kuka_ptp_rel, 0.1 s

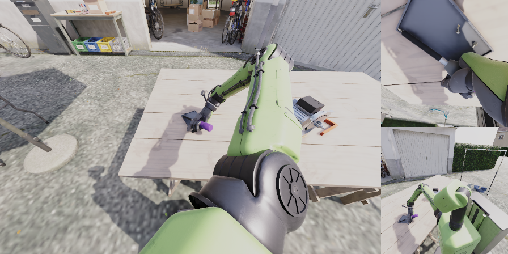R joints -56 110 82 65 -128, 389 -362 52, 19 98 -1, -15 1 -99, 0, tips 20 61 119, 15 65 125, 6 40 72, -9 34 65. Torso joints 557. Base. Head -48 50. Camera 102 -58 548, 43 -48 -77, -74 -67 0

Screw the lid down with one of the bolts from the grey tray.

PTP_REL {A1 -0.82, A2 1.53, A3 -0.58, A4 0.10, A5 0.33}
